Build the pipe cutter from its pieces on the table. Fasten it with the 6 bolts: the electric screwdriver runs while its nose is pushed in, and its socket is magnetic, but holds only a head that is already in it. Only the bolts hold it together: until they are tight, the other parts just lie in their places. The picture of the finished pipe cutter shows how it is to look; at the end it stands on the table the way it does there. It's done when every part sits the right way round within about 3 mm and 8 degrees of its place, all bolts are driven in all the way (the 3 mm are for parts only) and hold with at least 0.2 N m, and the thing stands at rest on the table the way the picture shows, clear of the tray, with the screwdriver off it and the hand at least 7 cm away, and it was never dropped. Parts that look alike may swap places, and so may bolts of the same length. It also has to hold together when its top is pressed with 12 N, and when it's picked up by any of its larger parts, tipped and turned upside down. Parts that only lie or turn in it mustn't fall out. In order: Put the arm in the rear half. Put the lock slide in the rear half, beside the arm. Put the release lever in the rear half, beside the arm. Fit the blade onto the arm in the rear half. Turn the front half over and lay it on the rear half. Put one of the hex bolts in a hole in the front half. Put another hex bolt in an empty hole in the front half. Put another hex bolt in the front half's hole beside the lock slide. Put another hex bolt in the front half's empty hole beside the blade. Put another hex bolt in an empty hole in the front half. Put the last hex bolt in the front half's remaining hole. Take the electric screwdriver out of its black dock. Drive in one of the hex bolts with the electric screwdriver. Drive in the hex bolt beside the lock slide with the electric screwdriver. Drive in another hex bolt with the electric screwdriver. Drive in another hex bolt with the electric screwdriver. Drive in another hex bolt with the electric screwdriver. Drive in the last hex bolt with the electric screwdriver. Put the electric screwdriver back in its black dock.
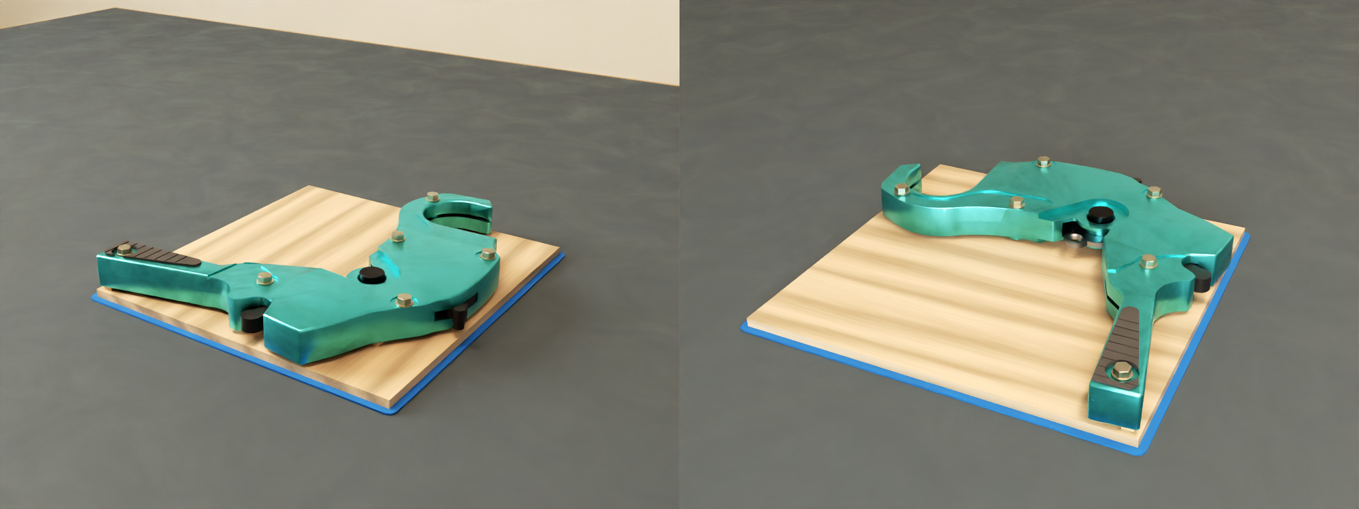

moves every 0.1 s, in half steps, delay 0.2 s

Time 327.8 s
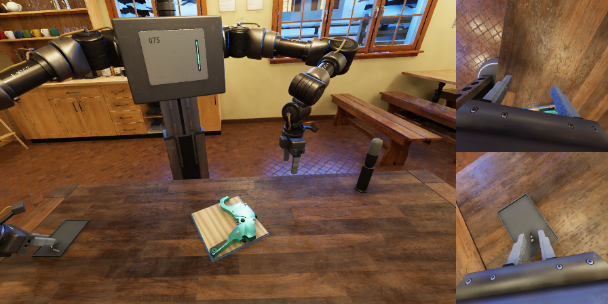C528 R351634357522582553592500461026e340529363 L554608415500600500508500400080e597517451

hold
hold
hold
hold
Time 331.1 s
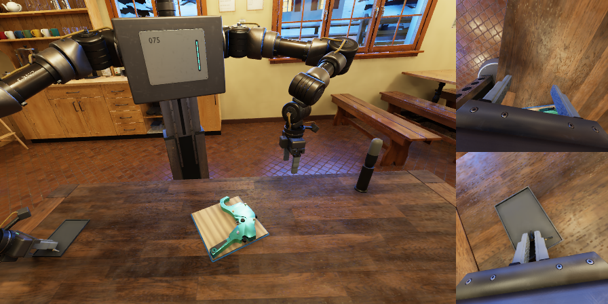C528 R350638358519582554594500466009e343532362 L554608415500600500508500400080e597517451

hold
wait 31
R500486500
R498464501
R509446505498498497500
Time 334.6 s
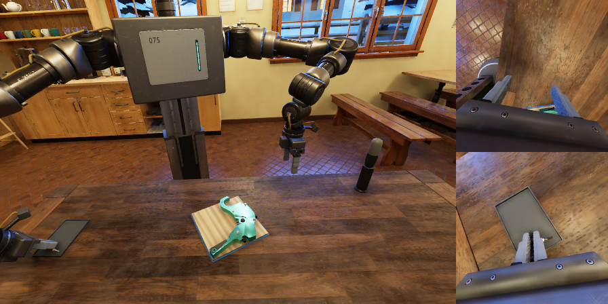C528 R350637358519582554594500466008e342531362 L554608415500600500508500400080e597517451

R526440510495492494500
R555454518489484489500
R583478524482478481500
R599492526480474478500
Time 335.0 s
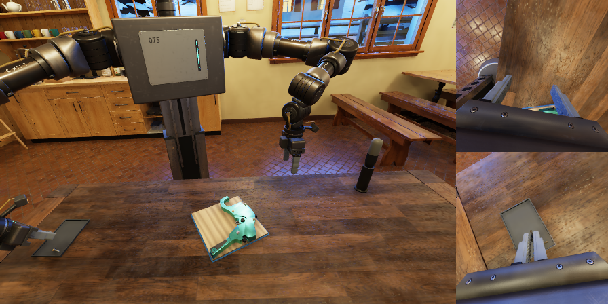C528 R356626360520584551596495472008e332522366 L554608415500600500508500400080e597517451

R603498524477472477500e491492505
R601498525475470479500
R599494526477470480500
R598496527475470481500
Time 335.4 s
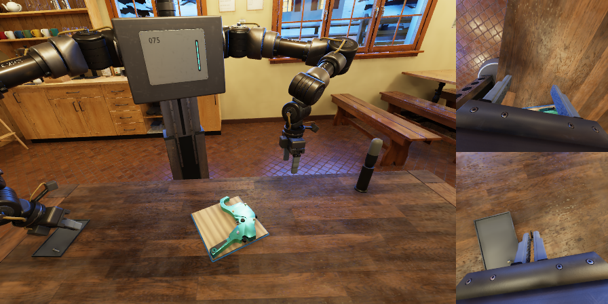C528 R377625365523588542597477495008e330520367 L554608415500600500508500400080e597517451

R598500527475470481500
R598502527476470483500
R598500524475468484500e540516476
R598498524473468485500
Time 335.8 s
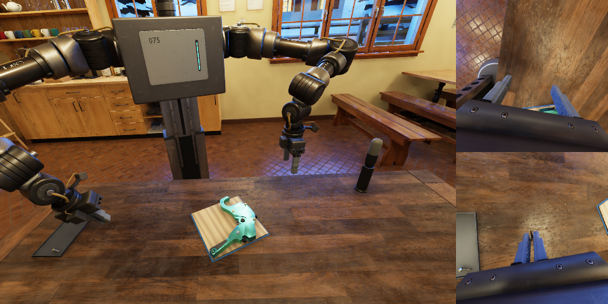C528 R398625371527591532591465522008e334523365 L554608415500600500508500400080e597517451

R599496526474468487500
R602496529474470487500e566524468
R604496528474468490500
R602494526473468491500
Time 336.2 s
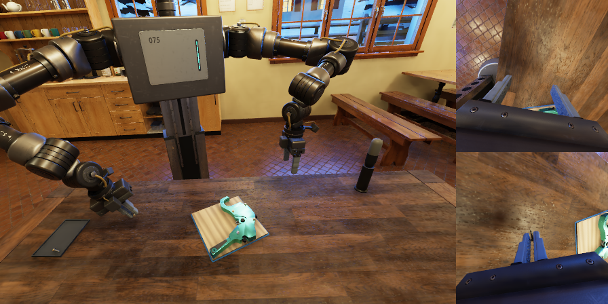C528 R419624377530593521579463549008e346527359 L554608415500600500508500400080e597517451

R599494526473468491500
R599496526474468493500
R601496525474468493500e612518480
R603498524472468494500
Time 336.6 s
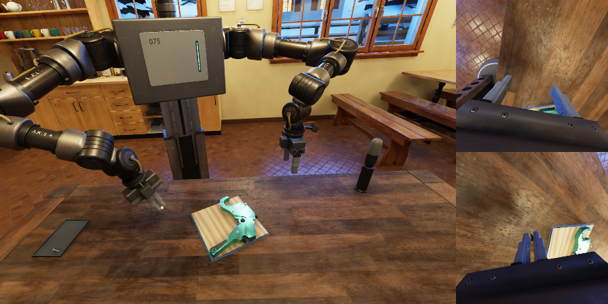C528 R441624383532594510562471573008e366533353 L554608415500600500508500400080e597517451

R604498522472468497500
R601498525472468497500
R598496527470468498500e630504510
R594496528472468499500
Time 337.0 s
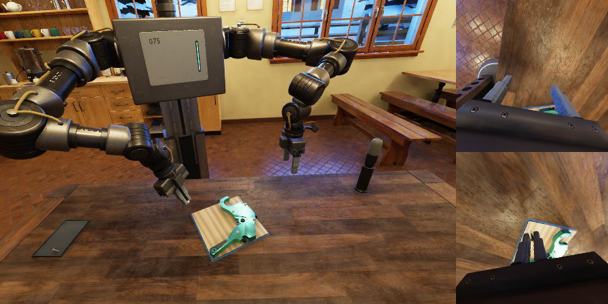C528 R463623388535594499541486590008e392536352 L554608415500600500508500400080e597517451

R595496527470468501500
R584502523476474501500e609498531
R566510516481480502500
R539520507488488501500
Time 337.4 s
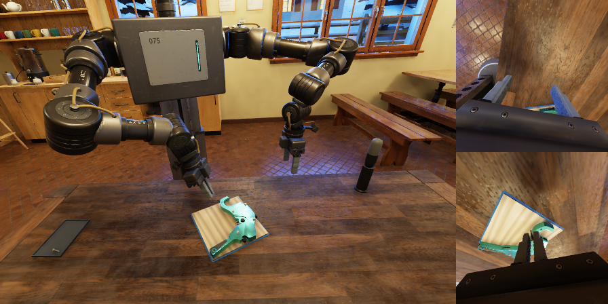C528 R483623394536592488520505598008e418536358 L554608415500600500508500400080e597517451

R514530504
R501526502499498498500
hold
R498502501
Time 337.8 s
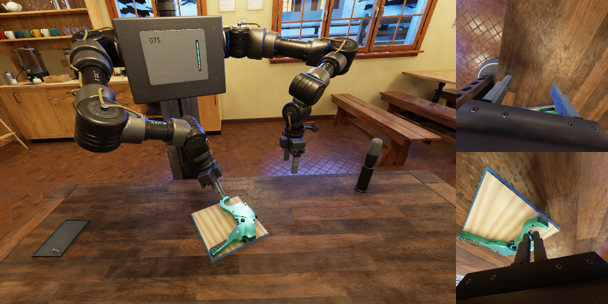C528 R488628396536592485514511598008e424539361 L554608415500600500508500400080e597517451

hold
hold
hold
hold
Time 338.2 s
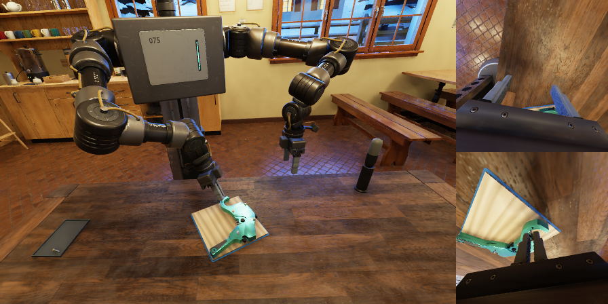C528 R488628396537592485514511598008e423540362 L554608415500600500508500400080e597517451

hold
hold
R500500500
hold
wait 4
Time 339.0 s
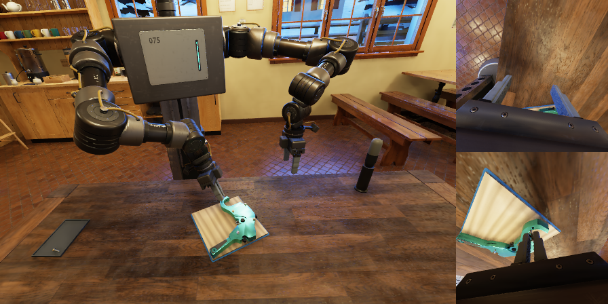C528 R488628396537592485514510598008e423540362 L554608415500600500508500400080e597517451

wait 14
R498500501503502500500
R498500501506502498500
R498502501509502498500
R498502501507502499500
R500502500506504498500
R501502502506504498500
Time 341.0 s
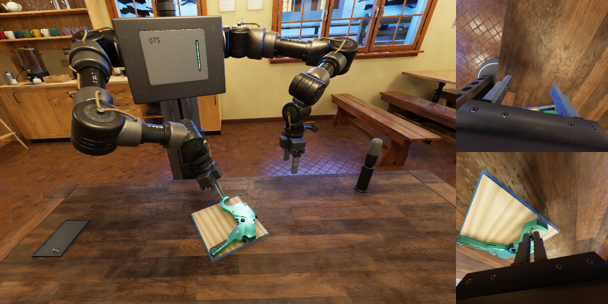C528 R488629396537592489515506599008e421540361 L554608415500600500508500400080e597517451

R500502503507502499500
R500502503507502499500
R500500503509502498500e493498495
R498500501506502498500
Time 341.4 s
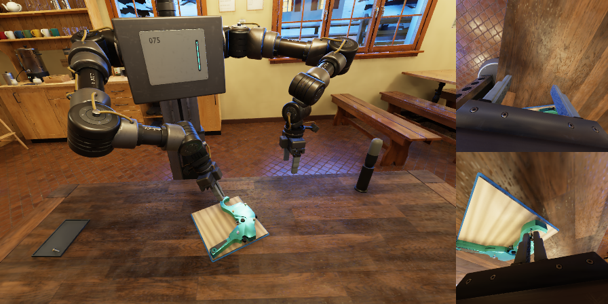C528 R488629396538592492517501598008e419541360 L554608415500600500508500400080e597517451

R497502500504502499500
R500504500504502499500
R500504500
R500504500
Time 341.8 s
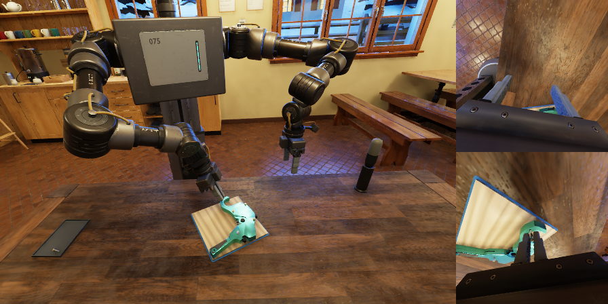C528 R487630397538592496519497598008e417541360 L554608415500600500508500400080e597517451

R500504500
R501504502
hold
R501506502
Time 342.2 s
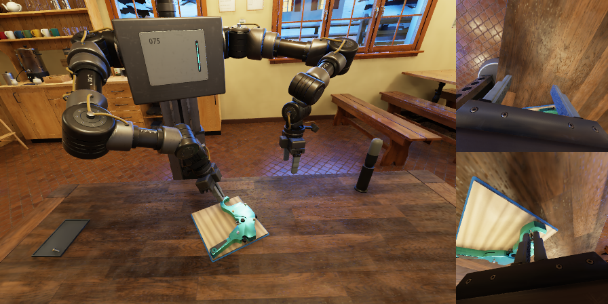C528 R488630397539592496520496598008e417542360 L554608415500600500508500400080e597517451

hold
R503506500500500497500
R501508502498500484500
R498506504494498469500
R497502505492500463500e416540503
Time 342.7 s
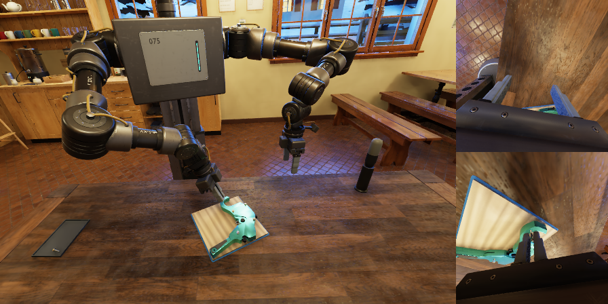C528 R488631396543590495519496598008e414543359 L554608415500600500508500400080e597517451

R495502504494500464500
R495502504493500465500
R495502504492500468500e428556529
R496500501494500479500
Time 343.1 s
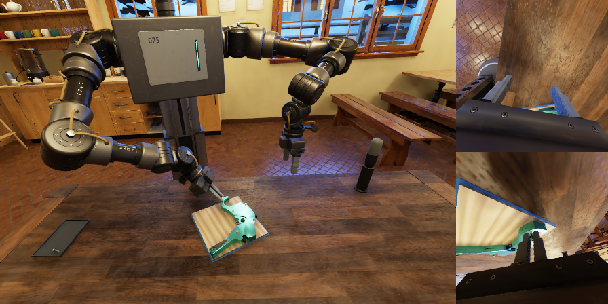C528 R487631397565575491518496598008e397553361 L554608415500600500508500400080e597517451

R497500502498500491500e472524517
R497502502
hold
hold
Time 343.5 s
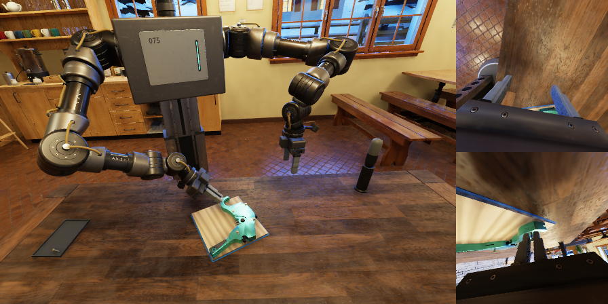C528 R487631397572568489518497598008e390559365 L554608415500600500508500400080e597517451

hold
hold
hold
hold
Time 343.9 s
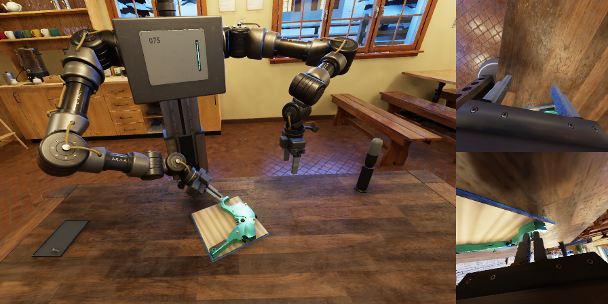C528 R487631397572568489518497598008e390559365 L554608415500600500508500400080e597517451

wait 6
R497500502500500500515
R497500502500500500505
hold
hold
hold
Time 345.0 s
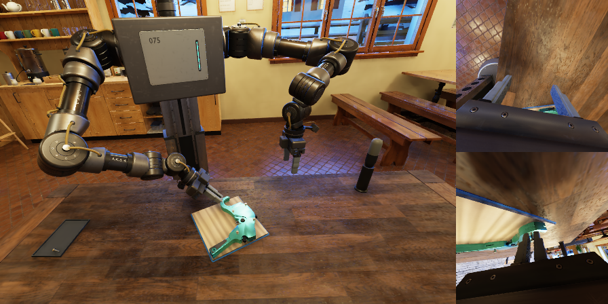C528 R486631397572568489518497598015e389559365 L554608415500600500508500400080e597517451

hold
R500498500
R493492501
R486482501500500500504
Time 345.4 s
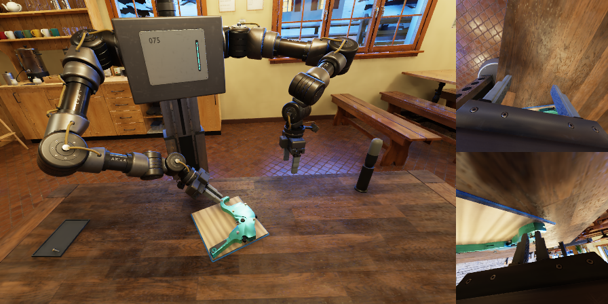C528 R486631397572568489518497598013e389559365 L554608415500600500508500400080e597517451

R484468502
R485460504500500500504
R488460501
R491468502
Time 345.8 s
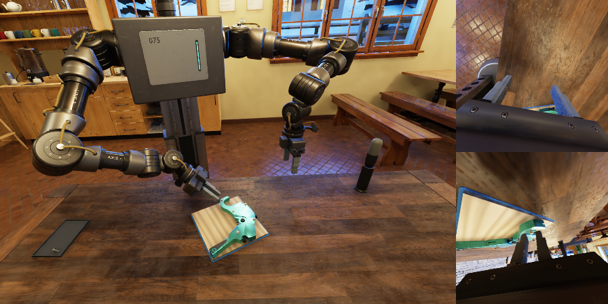C528 R484626397572568489518497598019e386556363 L554608415500600500508500400080e597517451

R496482501e501484489
hold
hold
hold
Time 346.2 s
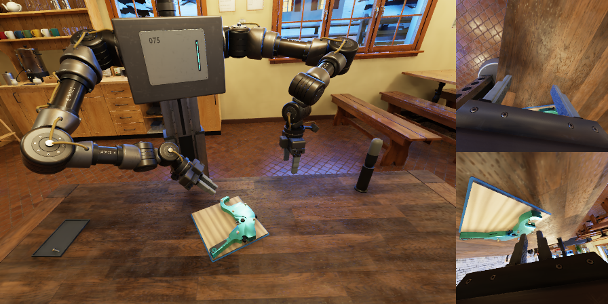C528 R482621398572568489518497598019e385553361 L554608415500600500508500400080e597517451

R498500501
hold
hold
hold
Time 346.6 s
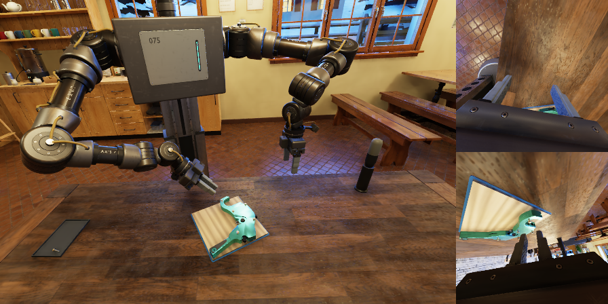C528 R482621398572568489518497598019e385553361 L554608415500600500508500400080e597517451

hold
hold
hold
hold
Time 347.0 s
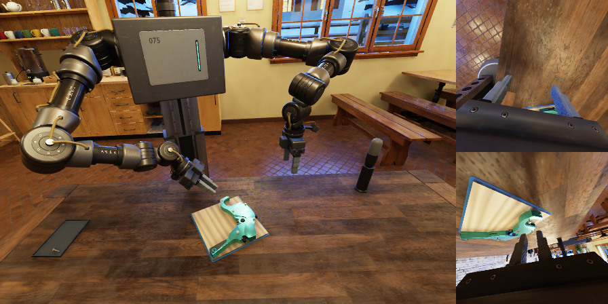C528 R482621398572568489518497598019e385553361 L554608415500600500508500400080e597517451

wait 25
R494500499498498501500
R474500493487488503500
R451500483474478505500e444494501
R425504473463466508500e412496508
R407506469455458510500e391492517
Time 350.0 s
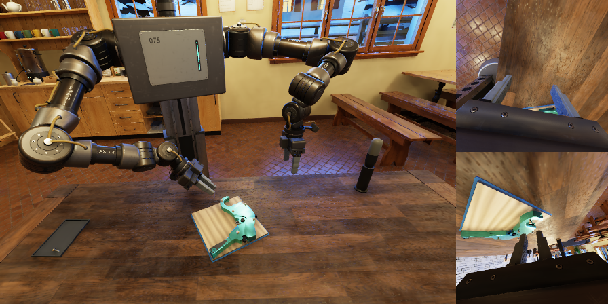C528 R478621397572569489512504599019e380552361 L554608415500600500508500400080e597517451

R400504464450456511500
R402502466450454511500e392474521
R403502467450454511500
R400502467449454512500e398464529
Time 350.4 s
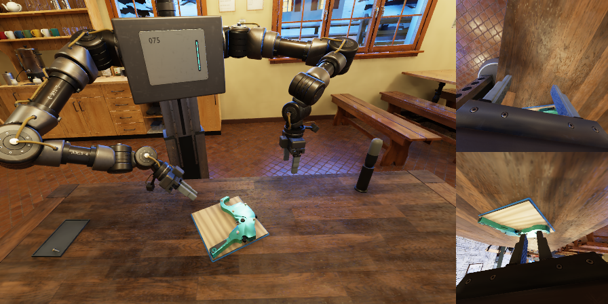C528 R462622390571570487486532594019e363550363 L554608415500600500508500400080e597517451

R402500466450454514500e402462537
R402502466451454513500
R400504467451452513500
R404502466451452513500e426454538
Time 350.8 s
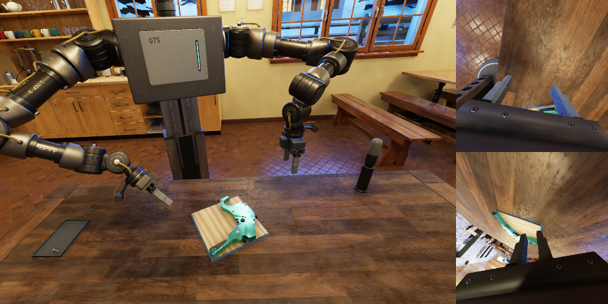C528 R438622382569571485450561561019e336540371 L554608415500600500508500400080e597517451

R404502466451452516500
R403502467451454516500
R400500467453454514500
R399500465454452516500
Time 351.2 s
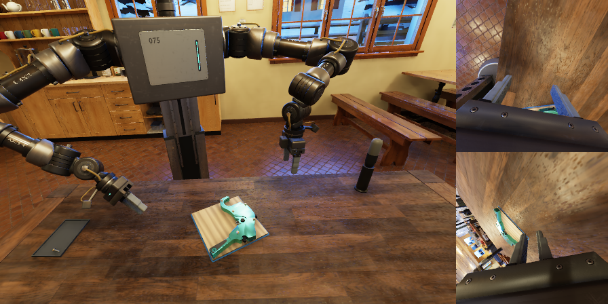C528 R417622374568572484430570515019e321530379 L554608415500600500508500400080e597517451

R400500464454452516500
R402504466454452516500
R402504466453452514500
R402504466452452517500
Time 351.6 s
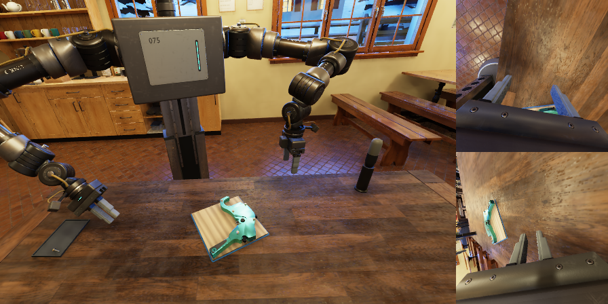C528 R396623367566573482426559467019e311521387 L554608415500600500508500400080e597517451

R402502466452452517500
R402502466454452516500
R400500464455452517500
R404504466458454518504
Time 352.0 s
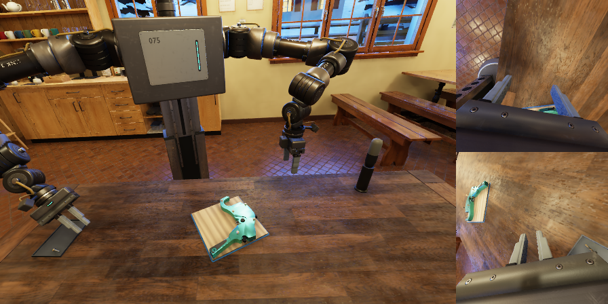C528 R375623359565573480441532426019e306516394 L554608415500600500508500400080e597517451

R426524474467464513500
R455546485479476509504
R479554493488488504500
R496546498e516536488
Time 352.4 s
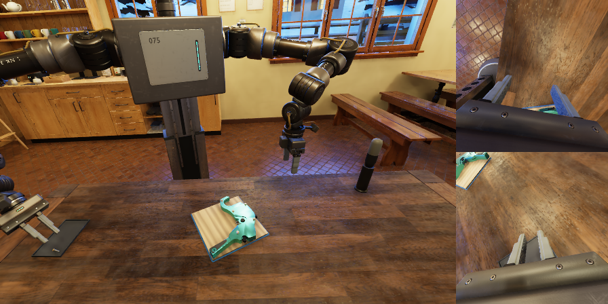C528 R358625353564574479463506407023e305515395 L554608415500600500508500400080e597517451

R502526503
hold
hold
hold
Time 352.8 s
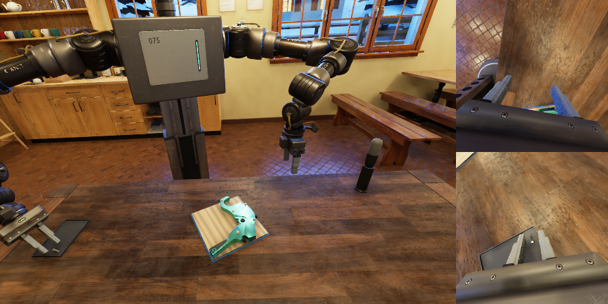C528 R356634352564574479468500405026e308522392 L554608415500600500508500400080e597517451

hold
hold
hold
hold
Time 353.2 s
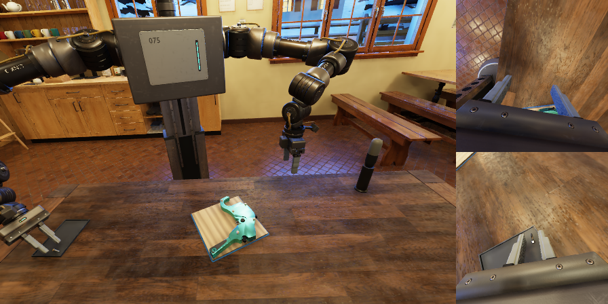C528 R356634352563574478467500405026e308522392 L554608415500600500508500400080e597517451

R500500500
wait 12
R500500500500500500494
R498502501500498500500
R498504501500494500487
R498504501500492500500
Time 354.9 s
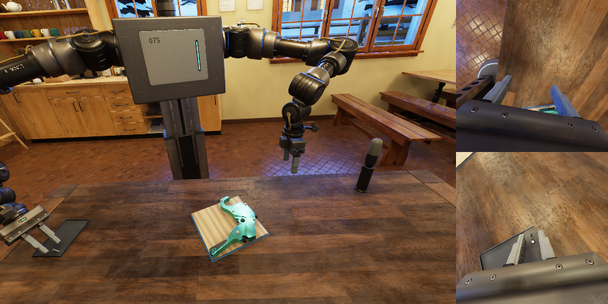C528 R356634352564574478468500405026e308523392 L554608415500600500508500400080e597517451

R500504503500492500500
R500508503
R501510502501496502500
R501510502
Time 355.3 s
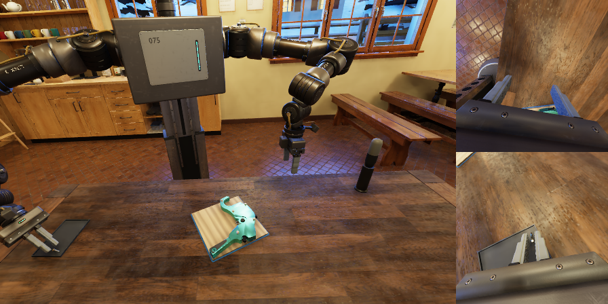C528 R356635353565574482473500404013e309524391 L554608415500600500508500400080e597517451

R500512500500500500503
R500510500
R500504500500500500497
hold
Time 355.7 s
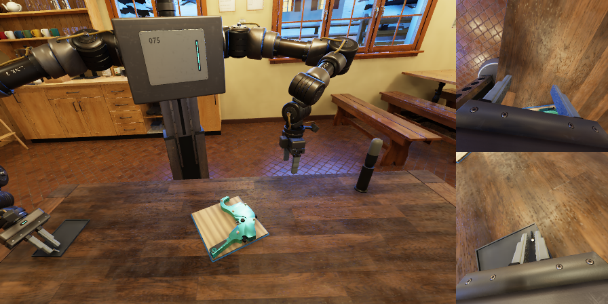C528 R356638353565574483474501404016e310525390 L554608415500600500508500400080e597517451

hold
R500500500500500500488
hold
hold
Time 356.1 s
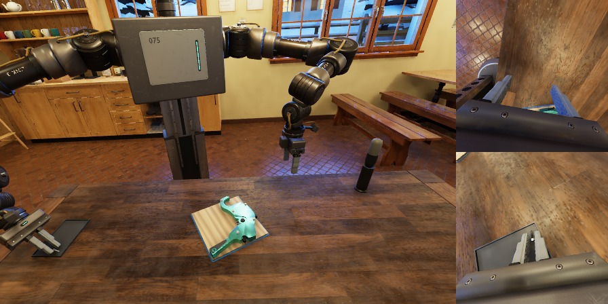C528 R356638353565574483474501404009e310525390 L554608415500600500508500400080e597517451

hold
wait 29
R500496500
R500476497
R503454498
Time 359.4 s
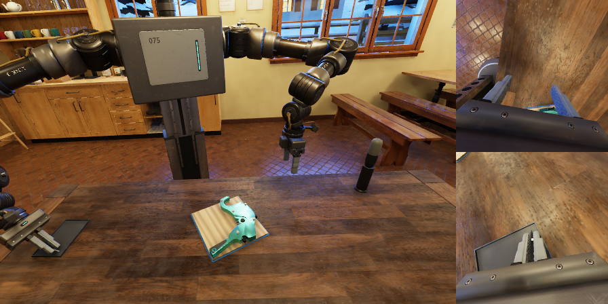C528 R356638353565574483474501404008e310525390 L554608415500600500508500400080e597517451

R517444499506506501500
R537446499516514500500
R563464496528524501500
R586486493537532502500
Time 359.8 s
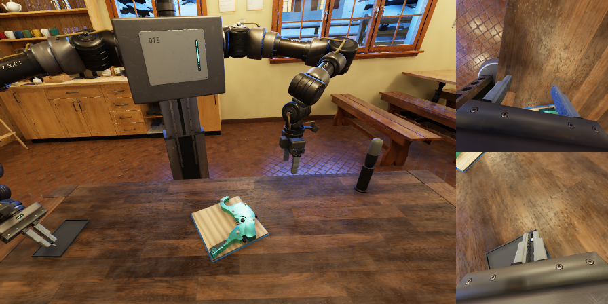C528 R359627352563576483469505405008e306517393 L554608415500600500508500400080e597517451

R599496493538536503500
R602496494539538505500
R603496495538540506500
R602496496538540506500
